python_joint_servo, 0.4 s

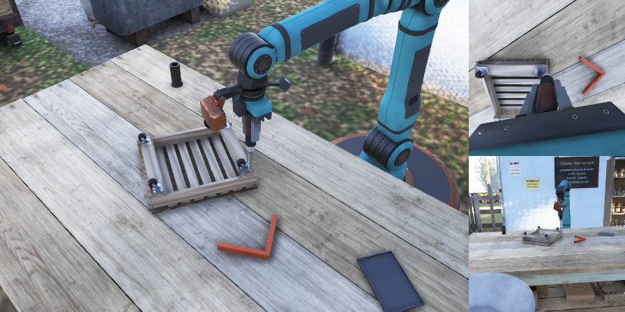R joints 15 1 98 0 81 1, 645 -158 209, -1 0 -100, 27 96 0, 30. Base. Camera 1260 389 889, -52 -52 -68, -69 72 -1
arm.servo_j([0.263, 0.013, 1.709, -0.004, 1.418, 0.010])
arm.gripper.move(0.030)
base.move(0.000, 0.000, 0.000)

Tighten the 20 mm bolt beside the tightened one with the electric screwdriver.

arm.servo_j([0.263, 0.013, 1.715, -0.003, 1.413, 0.010])
arm.gripper.move(0.000)
